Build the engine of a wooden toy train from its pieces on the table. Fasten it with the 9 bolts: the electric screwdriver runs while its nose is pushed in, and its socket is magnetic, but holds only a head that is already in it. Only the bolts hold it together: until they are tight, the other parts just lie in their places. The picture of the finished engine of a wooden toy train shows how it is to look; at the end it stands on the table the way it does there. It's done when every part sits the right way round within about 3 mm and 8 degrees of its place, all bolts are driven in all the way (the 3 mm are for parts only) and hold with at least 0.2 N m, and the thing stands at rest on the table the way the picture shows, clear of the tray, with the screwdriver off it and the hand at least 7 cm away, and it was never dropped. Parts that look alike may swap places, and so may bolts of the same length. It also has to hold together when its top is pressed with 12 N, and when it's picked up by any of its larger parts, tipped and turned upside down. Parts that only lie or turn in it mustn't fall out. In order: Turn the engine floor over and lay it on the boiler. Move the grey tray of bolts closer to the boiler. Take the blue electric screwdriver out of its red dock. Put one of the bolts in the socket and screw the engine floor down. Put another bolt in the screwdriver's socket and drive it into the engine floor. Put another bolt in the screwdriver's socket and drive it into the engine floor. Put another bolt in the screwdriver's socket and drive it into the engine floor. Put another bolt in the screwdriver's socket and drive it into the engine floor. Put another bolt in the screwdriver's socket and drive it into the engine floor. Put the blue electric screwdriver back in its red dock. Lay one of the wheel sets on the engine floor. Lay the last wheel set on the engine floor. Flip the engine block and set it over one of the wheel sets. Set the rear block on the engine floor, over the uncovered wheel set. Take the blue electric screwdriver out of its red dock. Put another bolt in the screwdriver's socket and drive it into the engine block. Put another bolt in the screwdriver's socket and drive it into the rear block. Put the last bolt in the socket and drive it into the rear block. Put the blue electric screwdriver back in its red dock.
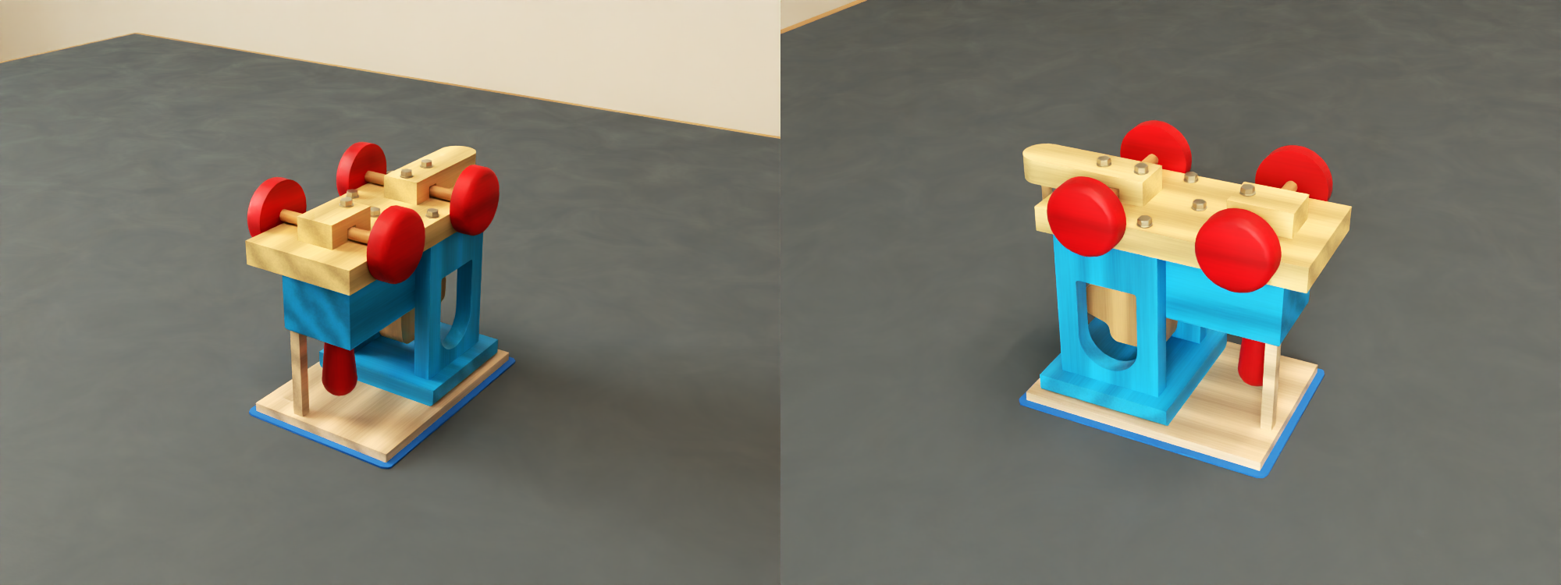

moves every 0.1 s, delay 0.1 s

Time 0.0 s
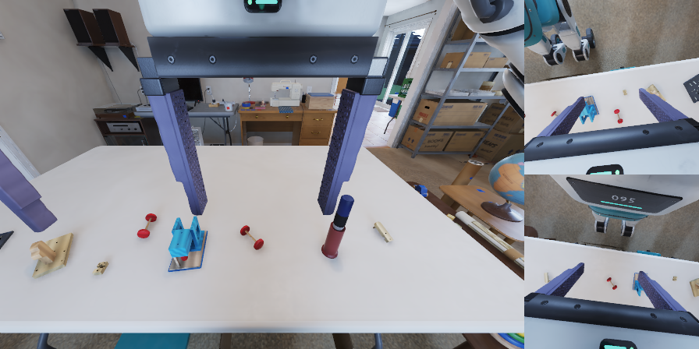C533 R500535285500600501400500499128e566502288 L404551293501600500400501501128e375498225

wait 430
B497500500
B489500500
B477500500
B465500500
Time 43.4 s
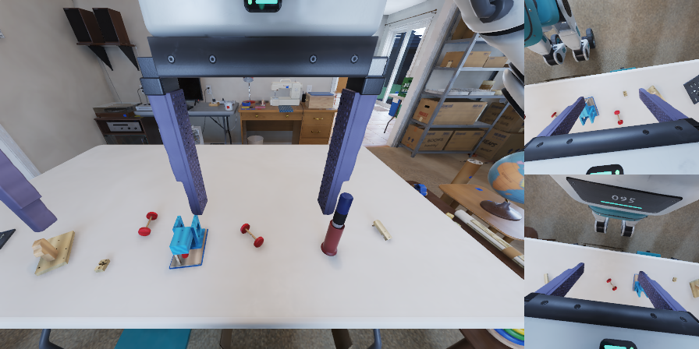C533 R500535285500600500400500499128e566502287 L404552293501600500400501501128e375498224

B455500500
B447500500
B441500500
B437500500
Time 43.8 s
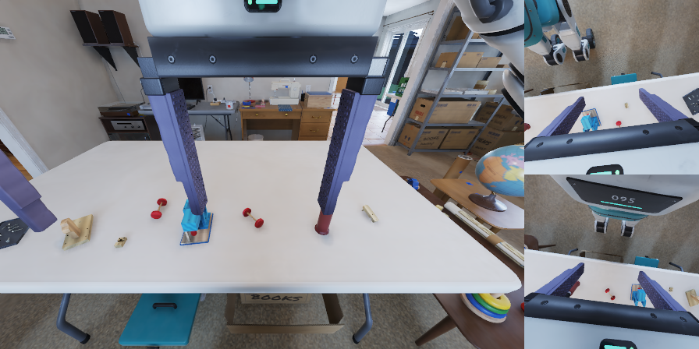C533 R500535285500600500400500499128e566502288 L404551293501600500400501501128e375498225

B436500500
B437500500
B441500500
B446500500
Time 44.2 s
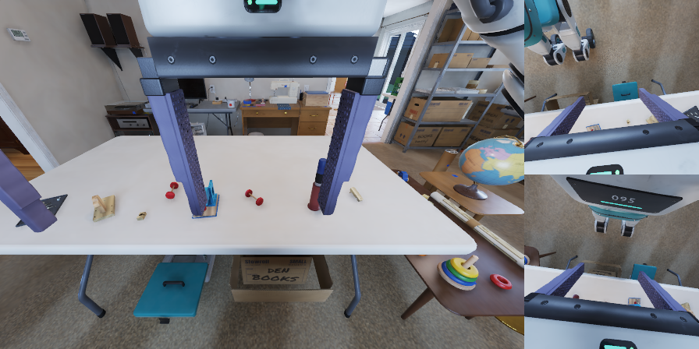C533 R500535285500600501400500499128e566502288 L404551293501600500400501501128e375498225

B454500500
B463500500
B474500500
B486500500
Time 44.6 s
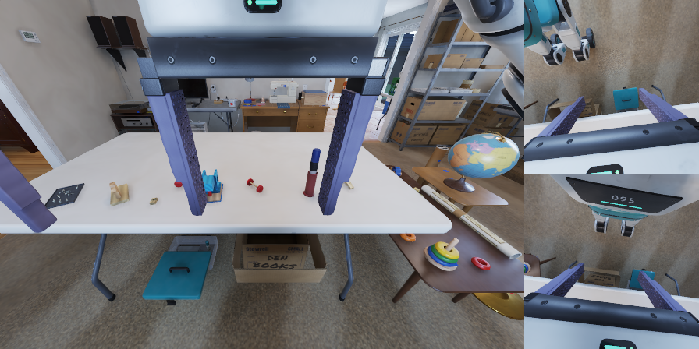C533 R500535285500600501400500499128e566502288 L404551293501600501400501501128e375498225

B496500502
R498501502 L498501500 B503500508
R495500501500498500500 L495500495500498500500 B506500516
R492500500500497500500 L492500490500497500500 B507500525
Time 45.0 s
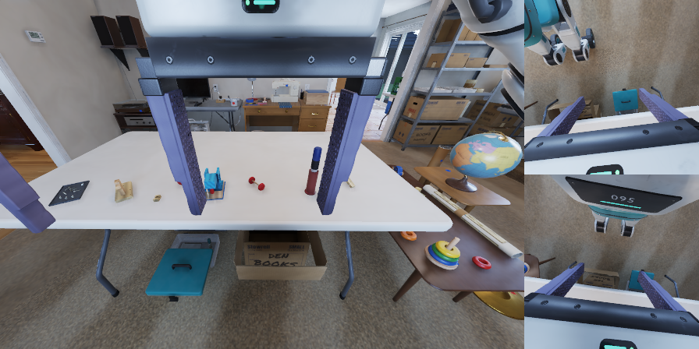C533 R498535285500600501400500498128e566502287 L402551291501600501400501499128e374499224

R491500499500496500500 L490500487500496500500 B508500534
R490500499500496500500 L489500487500496500500 B511501543
R490500499500496500500 L489501487499496500500 B513501550
R490500500500497500500 L490501488499497500500 B515501557
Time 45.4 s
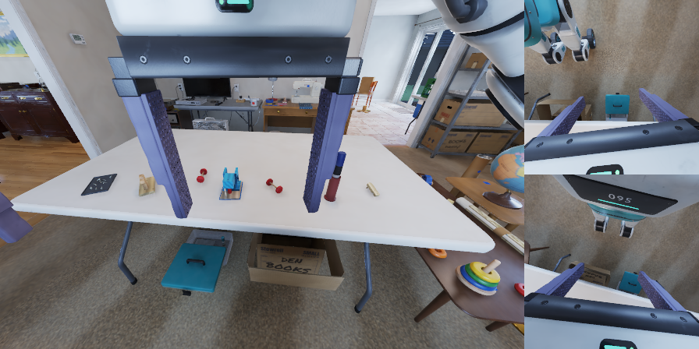C533 R495535285500600501400500492128e561502288 L398552286501600501400501494128e371505219

R492500500500497500500 L492500488500497500500 B517501563
R493500499500497500500 L493499489500497500500 B519501568
R493500499500497500500 L494500491499497501500 B520501572
R494500500 L495500491499498501500 B520501576
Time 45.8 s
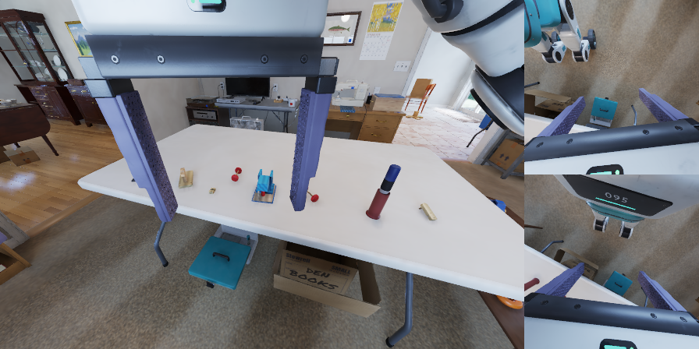C533 R492535285500600500401500488128e558502288 L395551282501600501401501489128e369510216

R495500499500498500500 L496500492500498500500e499503493 B521502579
R495500499 L496500494 B522502580
L497500496499499500500 B522502580
B521501580
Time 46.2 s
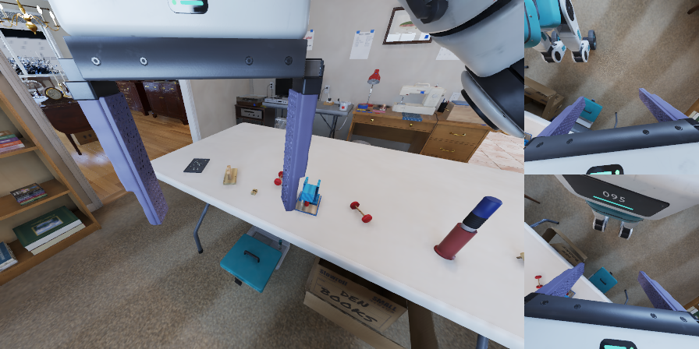C533 R490535285500600500401500486128e559502285 L394552279501600500401501487128e368512216

Le503495498 B521501579
R501500499 L501500501 B521501576
R502500500 L502500503500501501500 B520502571
R503500501500501500500 L502500505500502501500 B518502567
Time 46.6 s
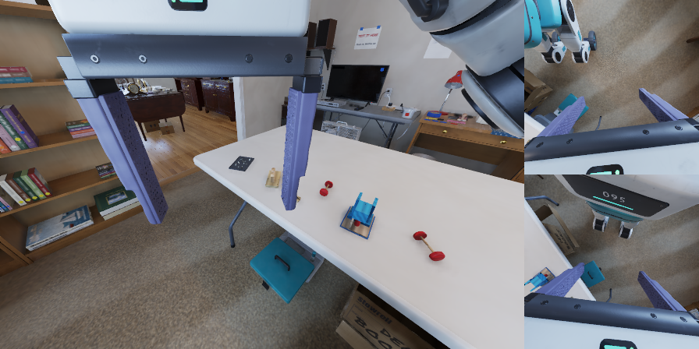C533 R490535284500600500401500486128e556501288 L394551279501600500401501488128e369510213

R504500500500502500500 L503500507500502500500 B516501562
R506500500500502500500 L505500508500502500500 B515500555
R508500501500503500500 L508499509500502500500 B513500548
R508500501500503500500 L508499511500503500500 B511501540
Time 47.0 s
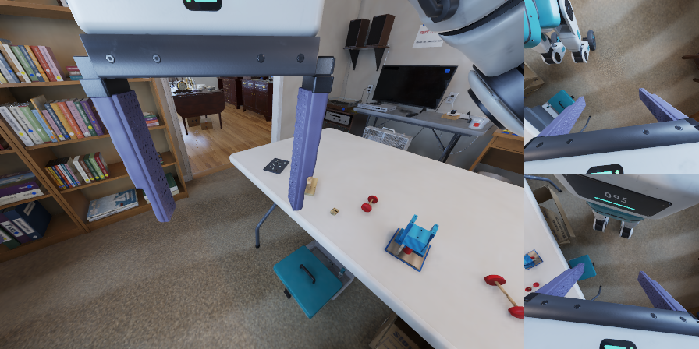C533 R493535285501600500401501490128e559502288 L396551283501600500400501491128e370506216

R507500500500503500500 L507500511500504500500 B509501532
R508500500500504500500 L509500512500504500500 B506500523
R510500501500504500500 L511500513500503500500 B504500515
R512500500500504500500 L511500513501503500500 B503500506
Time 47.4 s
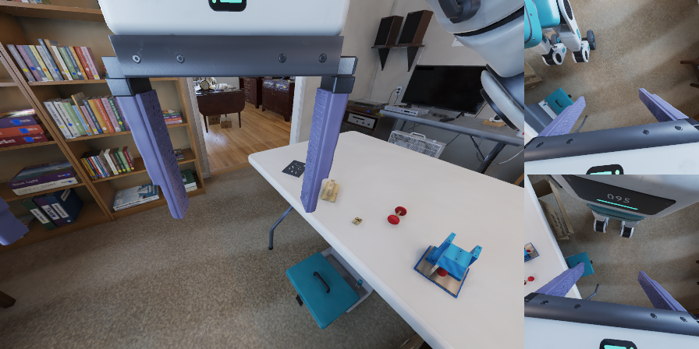C533 R496535285501600500400501495128e562502288 L400551288500600500400500496128e373501221

R510500500500503500500 L510500513501504500500 B510500501
R508500501500503500500 L508500511500503500500 B524500499
R505501502 L505501508 B536500500
L502502505500501500500e499502503 B539500500
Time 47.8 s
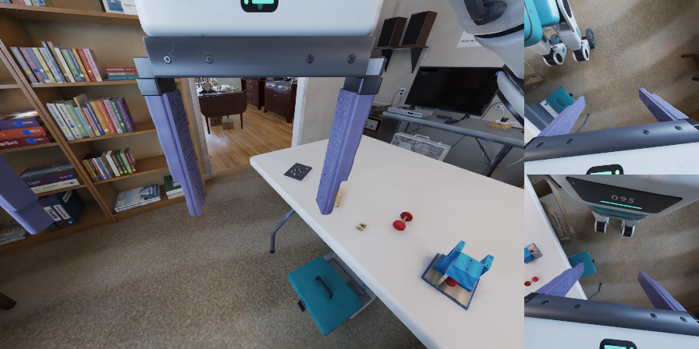C533 R500535285501600501400501499128e566502288 L404551293500600500400500500128e375497224

B531500500
L500499499 B515500500
R501499498 L501498499 B503500497
R503499498501501500500 L503498501501501500500 B501500489
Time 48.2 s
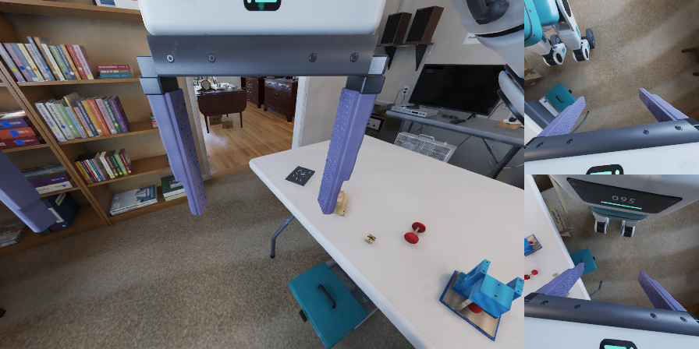C533 R500535285501600500400501499128e566502288 L404551293500600500400500501128e375498225

R506500500501503500500 L507500507500502500500 B504500479
R510501502500504500500 L511501513499503500500 B508499469
R511500500499504500500 L512500513500504500500 B511499461
R510499499500504501500e512498497 L512500513501504500500 B514499454
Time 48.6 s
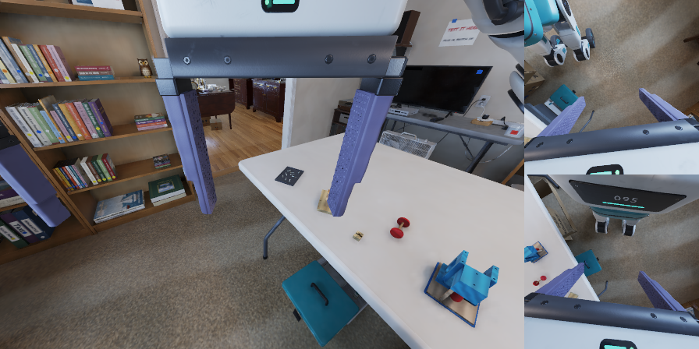C533 R503535285501600501400501504128e569502288 L408551297500600500400500505128e378494229

R509500500500503500500 L510501512500504500500 B515500447
R508500500500503500500 L510500511500504499500 B517500440
R508500499500503500500 L510500510500503499500 B519499434
R508500499500503500500 L510500509500503500500 B520498429
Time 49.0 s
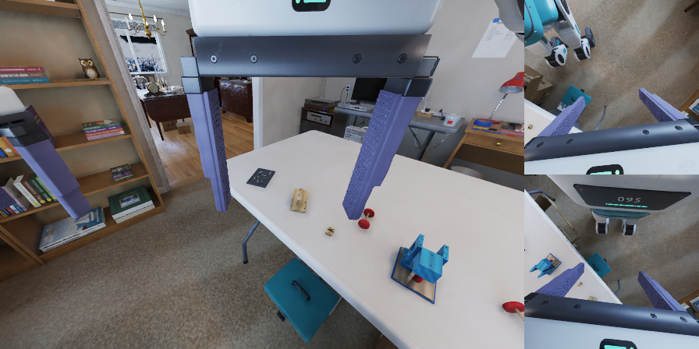C533 R507535285500600501400500509128e574502287 L413551302501600500401501511128e381491234

R508500500500503500500 L509500508 B521498425
R506500499500502500500 L507499506501502500500 B521499422
R504500499 L505500504 B522499420
R502500500500501500500 L503500503 B522498420
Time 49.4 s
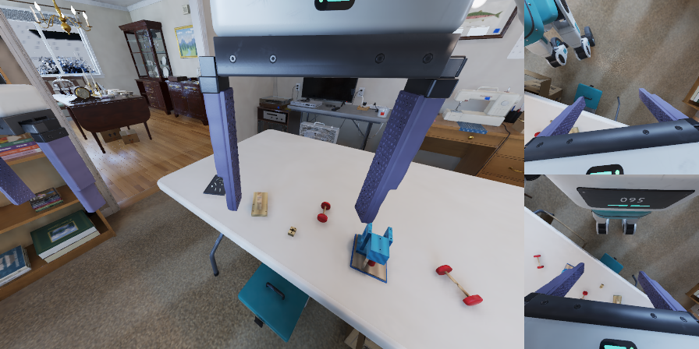C533 R510535284500600501401500512128e576502287 L416551305501600500401501514128e384490237

R502500500 L502500502500501500500 B522498420
B522498421
B522499423
R498500500 L498500498501499500500 B520499427
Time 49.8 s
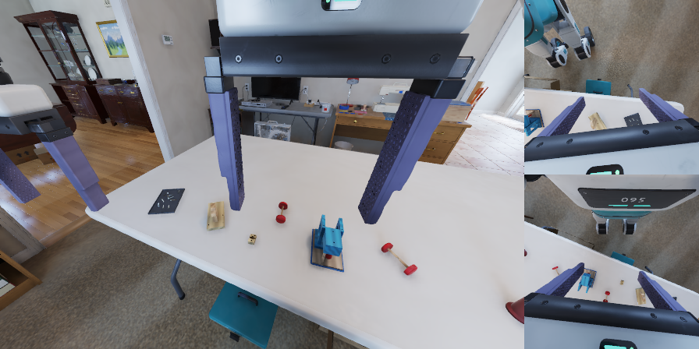C533 R510535284500600501401500513128e576502286 L416551305501600500401501515128e384489238

R496500501499499500500 L496500496501498500500 B519499432
R496500500500498500500 L495499494 B518499437
R495500501500498499500 L493500494500498500500 B516499442
R494500501500498500500 L492500493500497500500 B514499449
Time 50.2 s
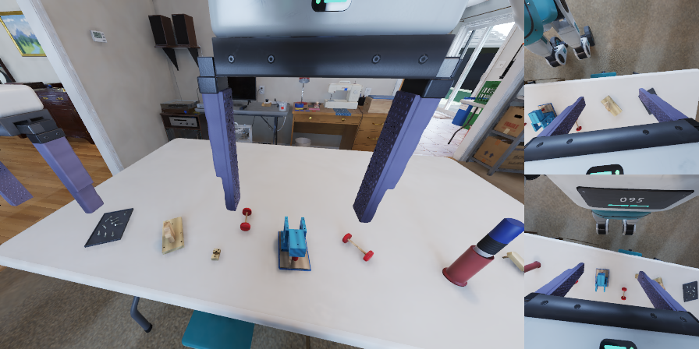C533 R508535285501600500401501511128e574502287 L414551303501600500401501512128e382491235

R493499500500497500500 L491500491500497500500 B512499457
R492500500500496500500 L490500490500497500500 B510500465
R490500500500496500500 L489500489500497500500 B507500474
R489500500500497500500 L488500488500496500500 B505500483
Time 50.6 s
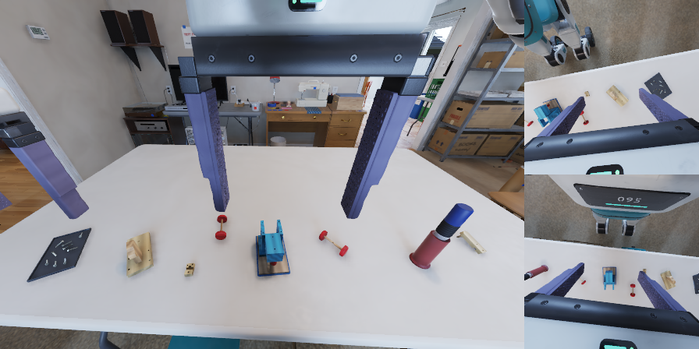C533 R505535285500600500400500506128e571502287 L410551299500600500400500508128e379493230

R490500500501496500500 L488500487500496500500 B502500492
R490500500501496500500 L489500487500496500500
R491499500500497500500 L490500489500497500500
R495500500500498500500 L494500493500498500500
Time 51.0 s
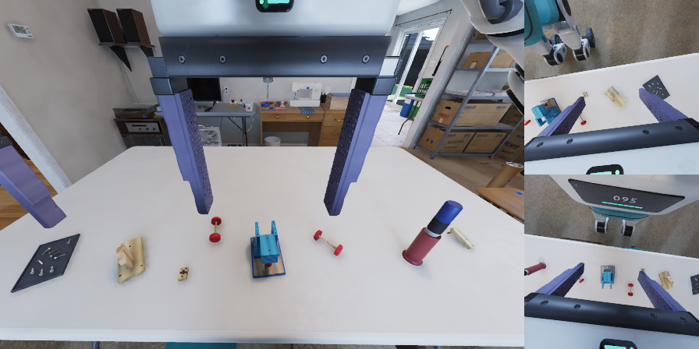C533 R501535285500600501400500500128e567502288 L405551294501600501400501502128e376498226

R498501500 L498500497
hold
L499500499
hold
hold
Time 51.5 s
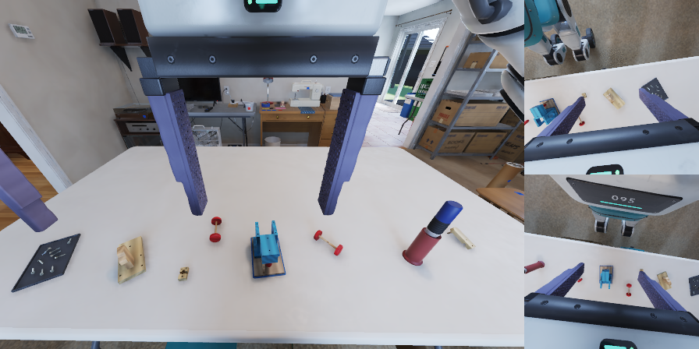C533 R500535285500600501400500500128e566502288 L404551293501600500400501501128e375498225

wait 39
L499500500
L496501499500498500500
L493503499501496499500
L490504498502494499500
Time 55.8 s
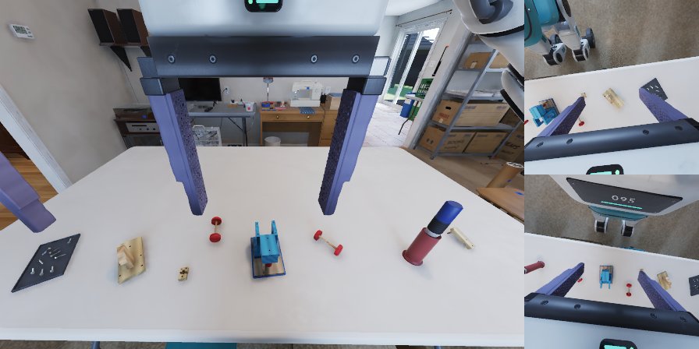C533 R500535285500600501400500500128e566502288 L403552293501600501400501499128e374500224

L487506498502492499500e495507490
L484508498501491499500
L482510497501490498500e493513489
L481513497502489497500
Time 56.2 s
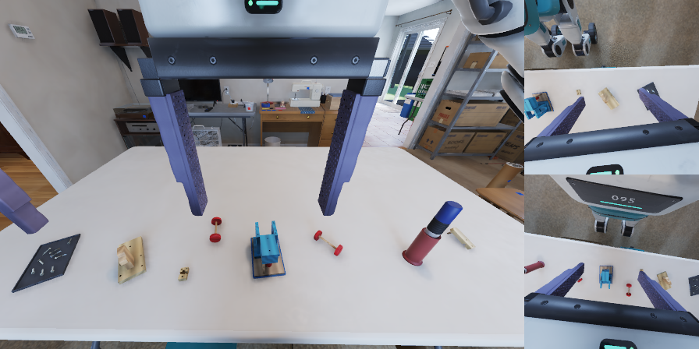C533 R500535285500600501400500500128e566502288 L397555292503600503401503487128e371505219

L482515497502488497500
L483518498501487497500e491521490
L485522499501487497500
L488525500501488497500e491525494
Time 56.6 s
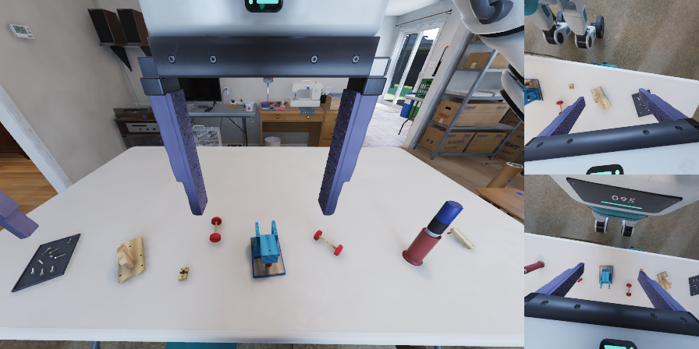C533 R500535285500600501400500500128e566502288 L389562291508599507406510468128e366515215

L492526502500489496500e491529498
L496527505500490496500e492529503
L500528508500491497500e493530506
L505528511500492497500e494529511
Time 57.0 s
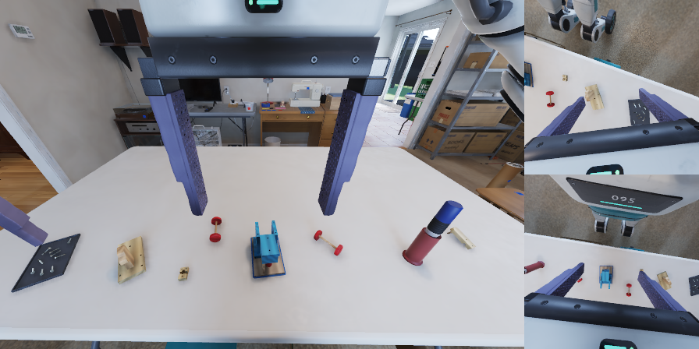C533 R500535285500600501400500500128e566502288 L386574292512599510413516454128e363528215

L509527513499494498500e495528515
L512525516499495499500
L515523518500496500500
L517519519501497502500
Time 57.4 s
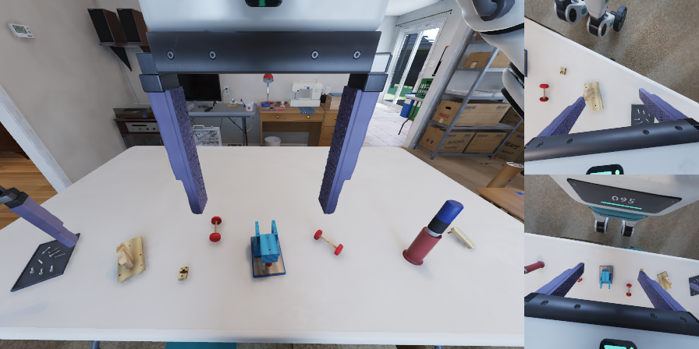C533 R500534285500600501400500500128e566502288 L390585299514598510418517445128e361537223

L518515520501498503500e501515526
L518512520501499504500e502508526
Re500502500 L518510520502500505500e503502525
L516507520502500506500e504499524
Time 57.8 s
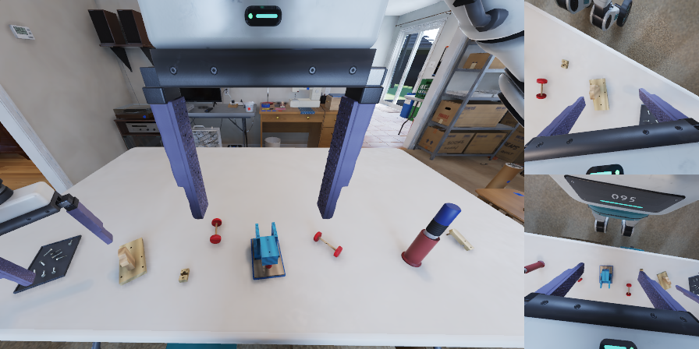C533 R500538285500600501400500500128e567504289 L398595307509599511419514444128e362546234

Re498503497 L516500522503500507500e505494528
L514498520504500508500
L511498517504500508500e506491521
Re500499500 L509497515503500507500e506487518
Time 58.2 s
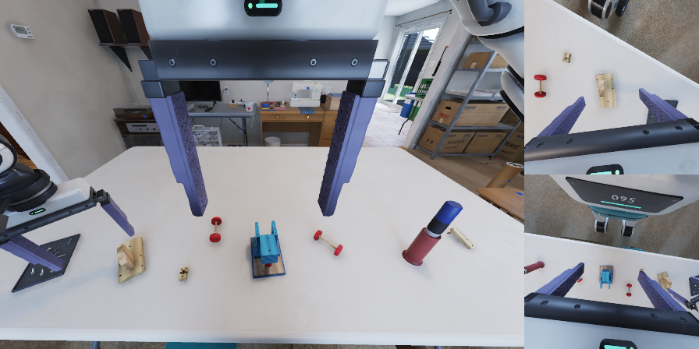C533 R500535285500600501400500500128e566501288 L404593315499599515418508444128e365541245

L506499512503500506500
L503497511503500506500e504493511
L503496509503500505500
L502497506503500504500e503492506
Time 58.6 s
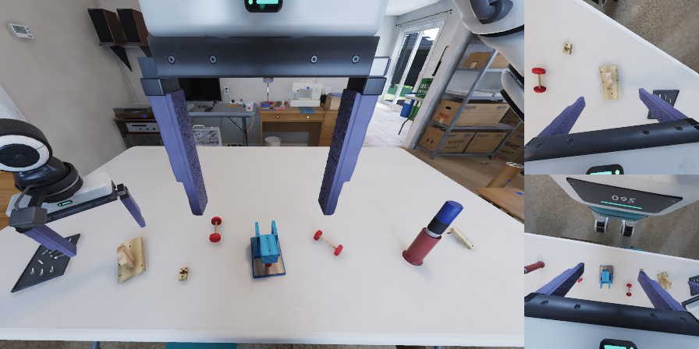C533 R500536285500600501400500500128e566502288 L406593321490598519417502444128e367538250

L501498504502500503500
L500498503
hold
hold
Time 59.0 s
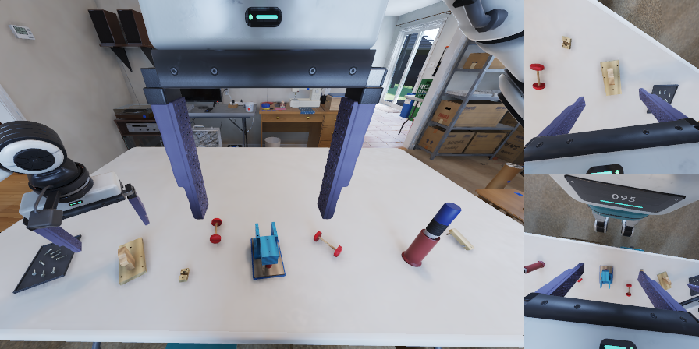C533 R500536285500600501400500500128e567503288 L406592323486597522417501444128e367537252

L500500500
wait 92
L500500500500500501460
L500501500500500501460
L500502500500500500460
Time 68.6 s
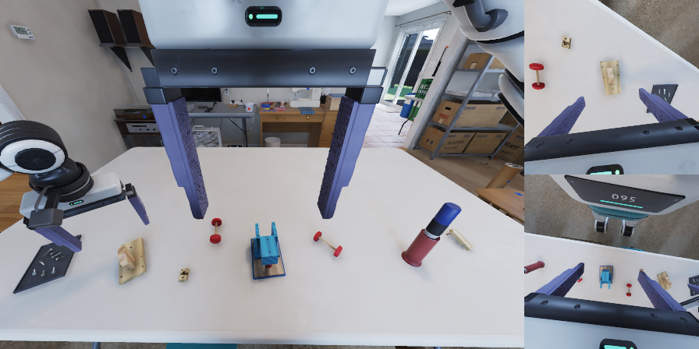C533 R500536285500600501400500500128e567503288 L406593323485596522417500444120e367537252

L500504501500500500460
L499508501500499500481
L499509502
L498508502
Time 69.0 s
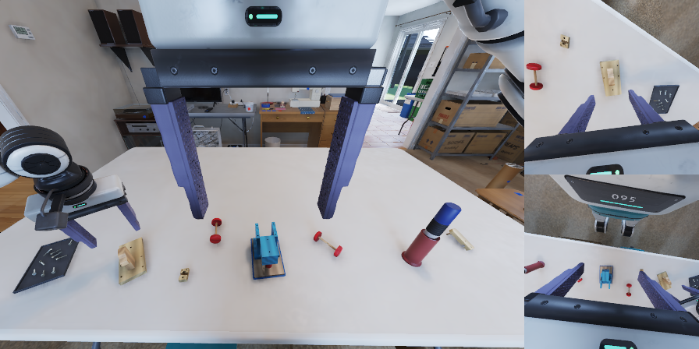C533 R500536285500600501400500500128e567503288 L406595323485597522418500443079e367538252

L499506502
hold
L500500500
hold
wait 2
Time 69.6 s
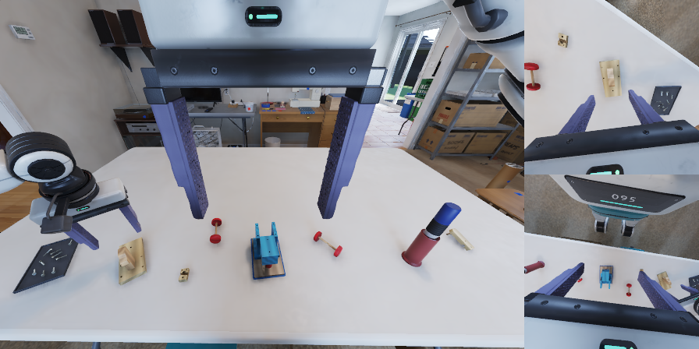C533 R500536285500600501400500500128e567503288 L406597323485597522418500443079e367538252

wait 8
L499502500500501500500
L498505501
L496509501500501500500
L496513502500502500500
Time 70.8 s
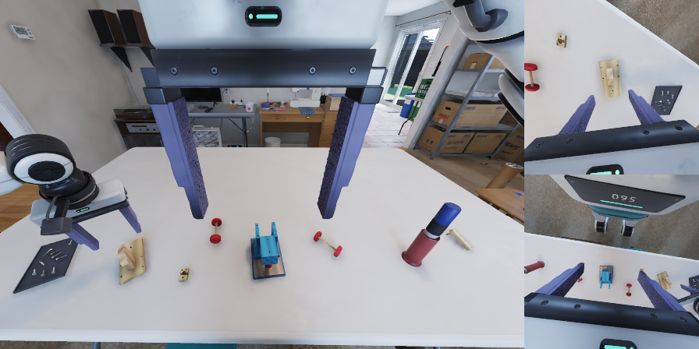C533 R500536285500600501400500500128e567503288 L405599324486596522417500444079e367539251

L497516502
L497518503
L497519504
L498519505
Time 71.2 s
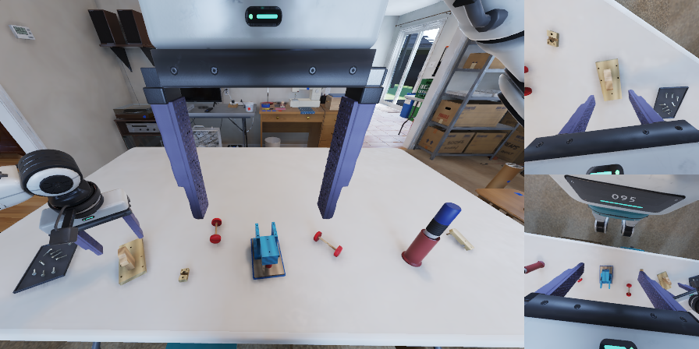C533 R500536285500600501400500500128e567503288 L403607325486597522416500445079e367541251

L498519505
L497519504
L497519504
L498518505
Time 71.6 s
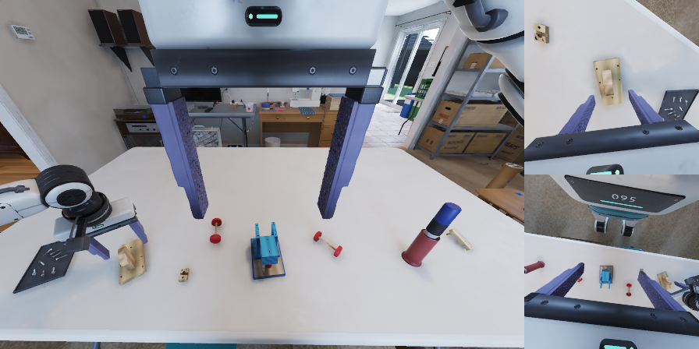C533 R500536285500600501400500500128e567503288 L402615327486597522416500445079e367543252

L497516505
L498513503
L498510502
L499507501
